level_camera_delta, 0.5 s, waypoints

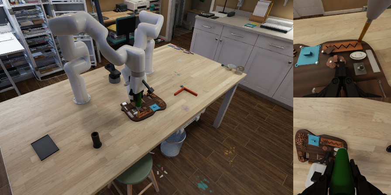R -35 620 776, 1 100 -1, -65 0 -76, 37. L -34 787 886, 37 64 -67, -87 0 -49, 0. Camera 826, 2 63 78, 100 -2 0

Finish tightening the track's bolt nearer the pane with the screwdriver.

R500489500500500500464 L500511500501500501500
